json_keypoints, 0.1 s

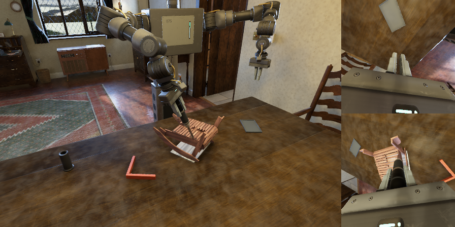R 635 -229 284, 6 39 -92, 51 -80 -31, 30. L 430 401 282, 0 0 -100, -92 -40 0, 9. Base. Camera 1287 -552 657, -81 34 -47, 40 92 -2
{"right": {"points": [628.1, -276.0, 394.1, 622.5, -208.8, 291.7, 648.1, -249.1, 276.2]}, "left": {"points": [430.1, 401.0, 402.4, 416.9, 394.9, 282.4, 443.8, 406.8, 282.5]}, "base": [0.0, 0.0, 0.000]}

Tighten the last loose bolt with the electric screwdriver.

{"right": {"points": [625.1, -300.1, 382.9, 627.5, -235.8, 281.0, 637.7, -251.3, 273.5]}, "left": {"points": [430.3, 401.3, 402.3, 417.1, 395.3, 282.2, 443.9, 407.1, 282.3]}, "base": [0.0, 0.1, 0.000]}
